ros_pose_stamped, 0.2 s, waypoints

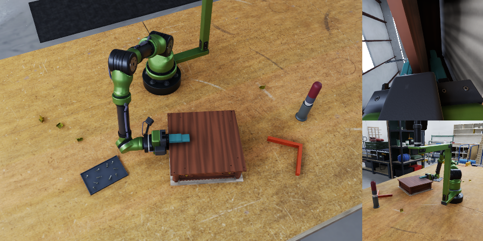R 376 -56 81, 35 94 0, 0 0 -100, 30. Camera 943 -341 1097, -53 24 -81, 41 91 1
pose: {position: {x: 0.3759, y: -0.0561, z: 0.0807}, orientation: {x: -0.696, y: 0.126, z: -0.125, w: 0.695}}
gripper: {position: 0.0304}

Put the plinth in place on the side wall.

pose: {position: {x: 0.3759, y: -0.0575, z: 0.0813}, orientation: {x: -0.696, y: 0.126, z: -0.125, w: 0.696}}
gripper: {position: 0.0305}
